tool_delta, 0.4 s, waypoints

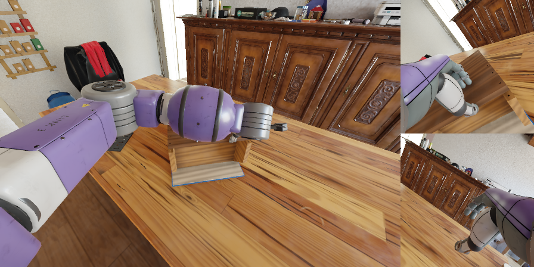R 501 260 190, 9 85 52, 34 -52 79, 58, tips 15 10 125, 24 84 125, 7 83 126, -10 40 66. L 101 346 430, -5 96 29, 16 29 -94, 44, tips 15 -17 125, 23 -75 125, 6 -76 125, -10 -40 66. Base. Head 23 39. Camera 562, 0 63 77, 100 0 0

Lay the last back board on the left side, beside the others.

R501500500499500500501t500499500i500500500m500500500r500500500 L500500476499500500499t500499500m500500500r500500500 B500500500 E500499
